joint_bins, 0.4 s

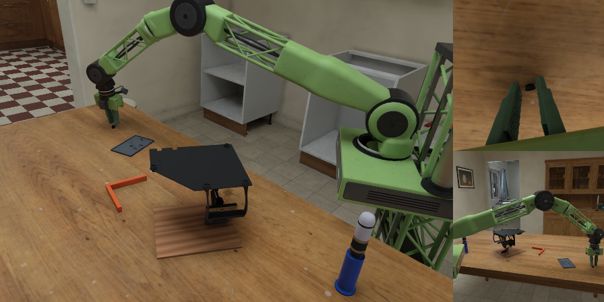R joints 5 67 60 -10 54 -79, 1096 -124 17, -3 -13 -99, -98 18 1, 22. Torso joints 651. Base. Camera 311 1041 643, 21 -85 -48, -96 -26 5

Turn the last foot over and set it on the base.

139 127 131 188 122 81 55 128 128 128 128
